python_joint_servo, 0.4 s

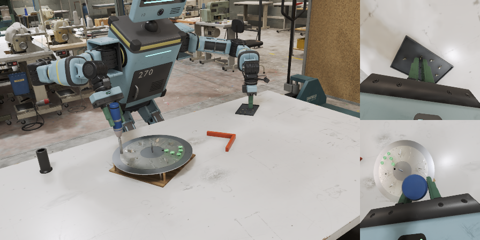R joints 118 88 -81 113 -100 69 -153, 508 -483 189, 50 0 -86, 0 -100 0, 34. L joints 105 53 -86 97 -100 83 87, 531 313 22, 1 0 -100, 68 -73 0, 9. Torso joints 358. Base. Camera 1489 -1026 645, -69 60 -39, 67 74 -6
right.servo_j([2.066, 1.537, -1.411, 1.966, -1.750, 1.208, -2.678])
right.gripper.move(0.034)
left.servo_j([1.839, 0.931, -1.501, 1.685, -1.747, 1.446, 1.514])
left.gripper.move(0.009)
torso.move(0.358)
base.move(0.000, 0.000, 0.000)

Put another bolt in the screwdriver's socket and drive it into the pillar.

right.servo_j([2.056, 1.538, -1.417, 1.966, -1.757, 1.196, -2.676])
right.gripper.move(0.000)
left.servo_j([1.827, 0.928, -1.505, 1.674, -1.754, 1.432, 1.482])
